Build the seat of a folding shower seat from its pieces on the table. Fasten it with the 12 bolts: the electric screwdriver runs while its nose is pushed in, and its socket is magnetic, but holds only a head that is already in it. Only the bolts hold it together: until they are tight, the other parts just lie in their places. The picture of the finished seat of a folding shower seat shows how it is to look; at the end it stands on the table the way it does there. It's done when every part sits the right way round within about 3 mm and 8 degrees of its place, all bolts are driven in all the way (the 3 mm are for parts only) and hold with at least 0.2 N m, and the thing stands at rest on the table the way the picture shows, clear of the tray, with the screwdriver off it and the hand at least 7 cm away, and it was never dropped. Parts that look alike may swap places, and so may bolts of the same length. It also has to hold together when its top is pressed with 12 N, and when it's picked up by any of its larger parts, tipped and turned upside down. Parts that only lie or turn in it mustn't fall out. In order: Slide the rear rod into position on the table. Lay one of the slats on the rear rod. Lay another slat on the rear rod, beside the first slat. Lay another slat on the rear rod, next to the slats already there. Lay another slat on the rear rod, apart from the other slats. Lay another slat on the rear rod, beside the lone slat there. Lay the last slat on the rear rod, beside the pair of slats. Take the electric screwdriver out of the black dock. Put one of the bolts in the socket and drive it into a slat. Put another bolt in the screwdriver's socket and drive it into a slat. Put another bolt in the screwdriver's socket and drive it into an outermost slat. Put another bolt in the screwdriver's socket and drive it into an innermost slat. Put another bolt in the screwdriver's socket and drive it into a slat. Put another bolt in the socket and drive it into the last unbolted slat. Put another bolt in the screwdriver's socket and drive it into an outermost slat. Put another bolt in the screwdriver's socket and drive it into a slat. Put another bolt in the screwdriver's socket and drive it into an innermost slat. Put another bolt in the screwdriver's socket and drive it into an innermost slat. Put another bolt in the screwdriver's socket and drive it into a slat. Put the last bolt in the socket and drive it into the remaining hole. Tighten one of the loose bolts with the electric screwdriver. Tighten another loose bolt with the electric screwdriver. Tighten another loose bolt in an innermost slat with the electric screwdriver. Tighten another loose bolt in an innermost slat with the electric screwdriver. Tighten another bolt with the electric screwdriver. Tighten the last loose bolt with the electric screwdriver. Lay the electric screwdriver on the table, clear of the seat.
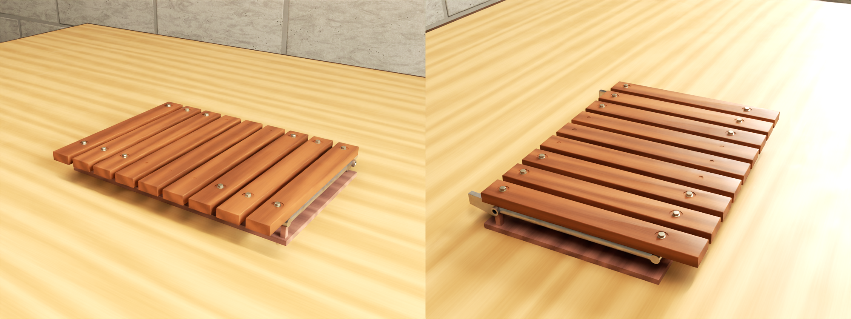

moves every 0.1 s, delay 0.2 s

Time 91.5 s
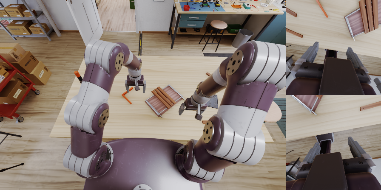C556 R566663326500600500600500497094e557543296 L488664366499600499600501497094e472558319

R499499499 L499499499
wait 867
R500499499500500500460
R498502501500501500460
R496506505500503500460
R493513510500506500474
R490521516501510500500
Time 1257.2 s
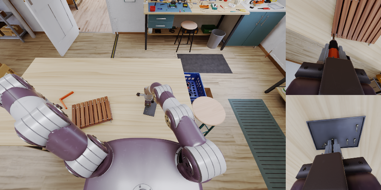C556 R511738378500600499485499401008e525627335 L366689328501600499595499531031e400577303

hold
hold
hold
L501502499
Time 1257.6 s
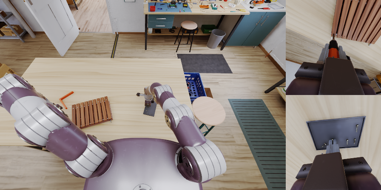C556 R511738378500600499485499401002e525628335 L366689328501600499595500531031e400577303

hold
hold
hold
L502502499
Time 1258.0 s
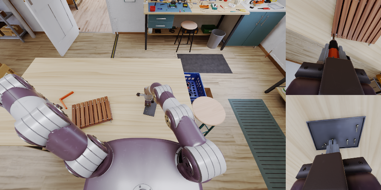C556 R511738378500600499485499401002e525628335 L366689328501600498595500531031e400577303

R501498499
R501494499 L501502498
R500488500
R500484499
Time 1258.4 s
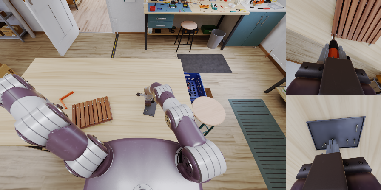C556 R511737378500600499485499401002e524626335 L366689328501600499595500531031e399577303

R500479499
R501477498
R501481498 L502502499
R501488499
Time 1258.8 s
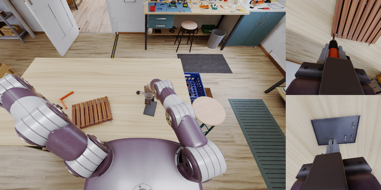C556 R511729378500600500485500401002e524617336 L366690328501600499595499531031e399577303

L501502499
R500498499
R500499499
hold
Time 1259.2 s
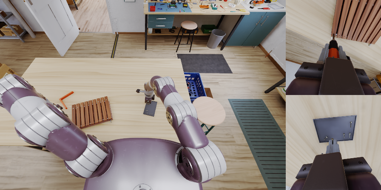C556 R511726378500600499484499401002e524614337 L366690328501600499595499531031e399577303

L501502498
hold
L501502499
hold
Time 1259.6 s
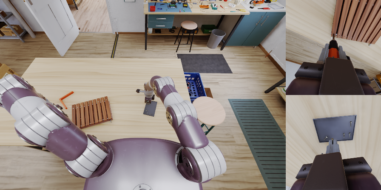C556 R511726378500600499485499401002e524614337 L366690328501600499595499531031e399578303

hold
hold
hold
hold
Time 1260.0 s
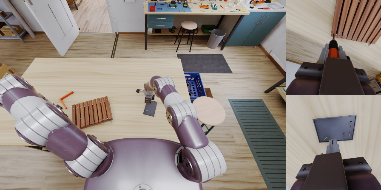C556 R511726378500600499485499401002e524614337 L366690328501600499595499531031e399578303

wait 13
L501501499
L501499499
L501497499
L502496499
L502494499
L501490499
